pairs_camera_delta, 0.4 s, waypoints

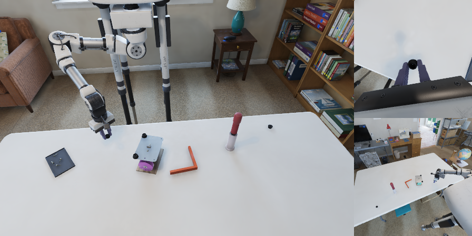R -362 89 1060, 1 73 69, -66 52 -54, 24. Base. Camera 851, -1 -73 -69

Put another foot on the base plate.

position x=+121 y=+10 z=-104 rotation rx=+0.1 ry=-5.2 rz=-5.4 grip=-24 | base forward=+0 left=+0 turn_left=+0.0
